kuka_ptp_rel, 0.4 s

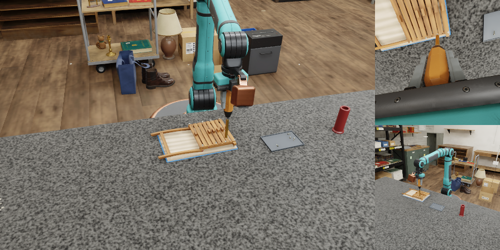R joints 26 -2 101 1 80 -10, 585 -252 205, 1 0 -100, 28 96 1, 31. Base. Camera 1378 -929 855, -69 43 -58, 53 85 0

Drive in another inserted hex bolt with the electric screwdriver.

PTP_REL {A1 1.18, A2 0.69, A3 -0.71, A4 0.01, A5 0.03, A6 -1.18}
GRIP(21.3)
